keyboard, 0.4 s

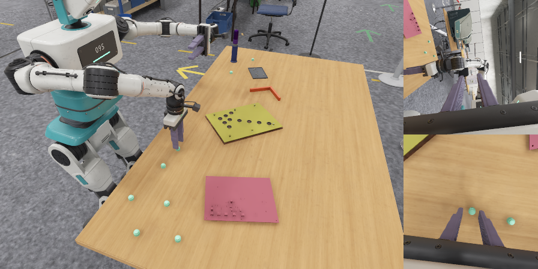R -100 743 829, 0 100 1, -35 1 -94, 40. L -40 423 1021, -35 1 -94, 0 -100 -1, 32. Base. Camera 783, 0 64 76, 100 0 0

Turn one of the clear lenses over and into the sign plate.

R> a3 f15 s3 x10
